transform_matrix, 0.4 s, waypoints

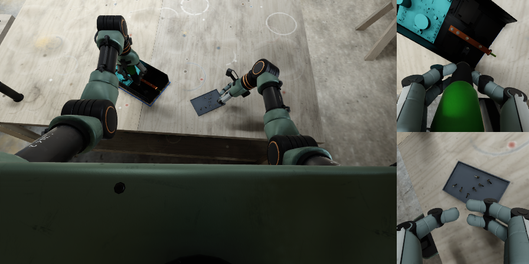R 555 -91 96, 6 56 -83, 84 -48 -26, 9, tips 0 -14 129, 12 12 131, -12 13 131. L 617 272 161, 1 2 -100, -8 -100 -2, 20, tips 0 19 144, 12 -17 146, -12 -19 146. Base. Camera 109 0 830, 36 0 -93, 1 -100 0
right matrix: 0.541 0.839 0.060 0.555 0.677 -0.477 0.561 -0.091 0.499 -0.263 -0.825 0.096; gripper: 0.009; thumb: 0.000 -0.014 0.129; index: 0.012 0.012 0.131; middle: -0.012 0.013 0.131
left matrix: 0.997 -0.077 0.012 0.617 -0.078 -0.997 0.021 0.272 0.010 -0.022 -1.000 0.161; gripper: 0.020; thumb: 0.000 0.019 0.144; index: 0.012 -0.017 0.146; middle: -0.012 -0.019 0.146
base: 0.000 0.000 0.000

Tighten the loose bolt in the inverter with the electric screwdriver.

right matrix: 0.541 0.839 0.060 0.555 0.677 -0.477 0.561 -0.091 0.499 -0.263 -0.826 0.096
left matrix: 0.997 -0.078 0.007 0.615 -0.078 -0.997 0.020 0.272 0.005 -0.021 -1.000 0.157; gripper: 0.005; thumb: 0.000 -0.012 0.127; index: 0.012 0.006 0.135; middle: -0.012 0.007 0.134
